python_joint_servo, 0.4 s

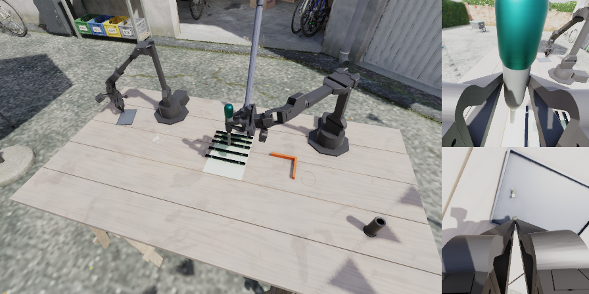R joints -75 4 126 0 50 -28, 139 -770 789, 1 0 -100, 75 67 0, 2. L joints 40 12 83 73 43 99, 408 7 1090, 12 -96 -26, -99 -13 0, 29. Camera 1066 196 1683, -64 -22 -73, -29 96 -3
right.servo_j([-1.317, 0.063, 2.198, 0.007, 0.879, -0.480])
right.gripper.move(0.002)
left.servo_j([0.694, 0.209, 1.447, 1.273, 0.757, 1.736])
left.gripper.move(0.029)

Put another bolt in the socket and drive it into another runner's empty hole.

right.servo_j([-1.196, 0.051, 2.147, 0.117, 0.923, -0.394])
right.gripper.move(0.000)
left.gripper.move(0.019)
